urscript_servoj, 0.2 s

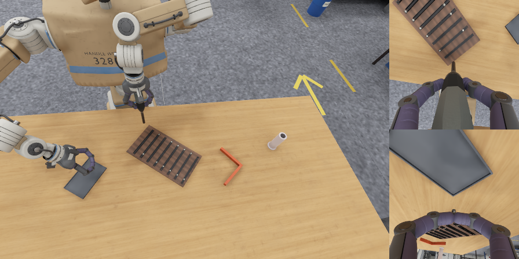R joints 83 50 -86 99 -60 10 -39, 428 -206 828, 9 52 -85, -100 5 -7, 0, tips 0 -7 130, 0 6 131. L joints 133 -3 -101 99 -70 37 -73, 315 26 996, 1 0 -100, 4 -100 0, 23, tips 0 18 145, 0 -21 146. Torso joints 426. Base. Camera 794 -9 1637, -42 27 -86, 35 93 12
servoj([1.4407, 0.8713, -1.4992, 1.7207, -1.0520, 0.1750, -0.6833]) # right
rq_move(255) # right
set_thumb([0.000, -0.007, 0.130]) # right
set_index([0.000, 0.006, 0.131]) # right
servoj([2.3279, -0.0558, -1.7549, 1.7237, -1.2150, 0.6534, -1.2699]) # left
rq_move(209) # left
set_thumb([0.000, 0.018, 0.145]) # left
set_index([0.000, -0.021, 0.146]) # left
set_torso([0.426])
set_base([0.000, 0.000, 0.0000])

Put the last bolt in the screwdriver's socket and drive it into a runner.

servoj([1.3593, 0.8921, -1.4254, 1.7413, -1.0075, 0.2111, -0.3926]) # right
rq_move(254) # right
set_thumb([0.000, -0.004, 0.128]) # right
set_index([0.000, 0.001, 0.128]) # right
servoj([2.3289, -0.0547, -1.7539, 1.7231, -1.2150, 0.6548, -1.2704]) # left
rq_move(240) # left
set_thumb([0.000, -0.003, 0.135]) # left
set_index([0.000, 0.013, 0.130]) # left
set_base([0.000, 0.000, -0.0004])
